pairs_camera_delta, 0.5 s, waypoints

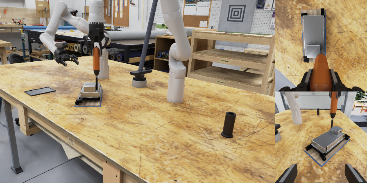R -427 -180 1443, 69 59 -42, -63 21 -75, 85. L -214 -208 1164, -5 95 31, 99 2 12, 32. Camera 1203, 5 -95 -31

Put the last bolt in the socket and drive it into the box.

R: position x=+0 y=+0 z=+0 | L: position x=+1 y=+4 z=+1 rotation rx=+0.1 ry=+0.0 rz=+0.0 grip=-32
